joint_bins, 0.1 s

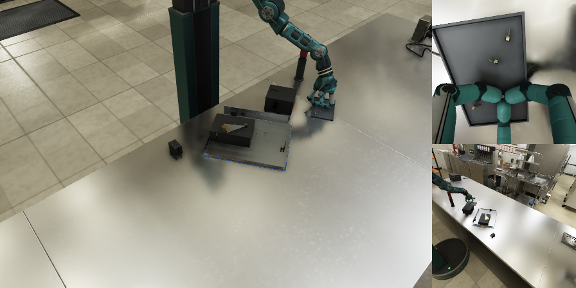R joints -22 34 31 -34 -33 -128, 561 154 0, 0 0 -100, -99 12 0, 7, tips 0 -13 135, 9 5 134, -10 6 134. Torso joints 762. Base. Camera 1154 -1002 932, -54 48 -69, 67 74 0

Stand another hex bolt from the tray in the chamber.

128 128 128 128 128 128 14 128 128 129 129 128 129 128 128 129 128 128 128 128
